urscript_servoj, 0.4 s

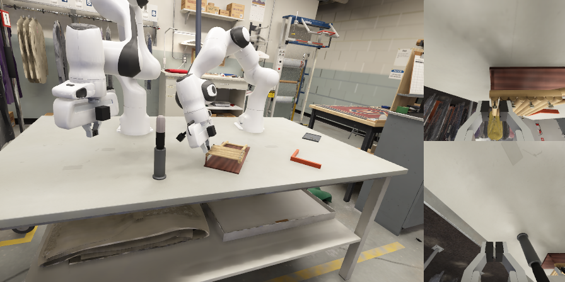R joints -30 12 14 129 -4 39 -66, 576 -506 171, 0 1 -100, -80 60 1, 3. L joints 81 49 -35 96 5 48 104, 513 -120 76, 24 31 -92, -79 61 0, 13. Camera 1292 -425 406, -87 36 -33, 35 93 10
servoj([-0.5166, 0.2160, 0.2394, 2.2531, -0.0747, 0.6833, -1.1538]) # right
rq_move(246) # right
servoj([1.4161, 0.8583, -0.6083, 1.6753, 0.0884, 0.8354, 1.8070]) # left
rq_move(213) # left

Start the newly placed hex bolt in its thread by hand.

servoj([-0.5143, 0.2163, 0.2384, 2.2526, -0.0812, 0.6838, -1.1496]) # right
rq_move(235) # right
servoj([1.2099, 0.7390, -0.4296, 1.7481, 0.2998, 0.7422, 1.5840]) # left
